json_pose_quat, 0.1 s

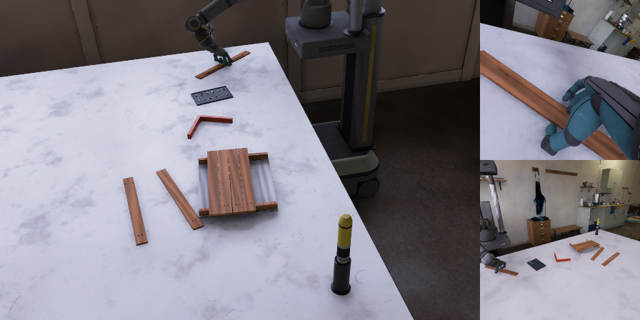R 479 32 761, -21 -15 -96, -59 81 0, 30, tips 13 10 91, 13 69 91, 5 36 62. Base. Camera 704 2144 1802, -10 -80 -59, -98 17 -6
{"arm": {"position": [0.479, 0.032, 0.761], "rotation": [0.126, 0.309, -0.942, 0.040], "gripper": 0.030, "thumb": [0.013, 0.010, 0.091], "index": [0.013, 0.069, 0.091], "middle": [0.005, 0.036, 0.062]}, "base": [0.000, 0.000, 0.000]}

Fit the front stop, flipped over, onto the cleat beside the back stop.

{"arm": {"position": [0.478, 0.032, 0.759], "rotation": [0.125, 0.307, -0.943, 0.041]}}
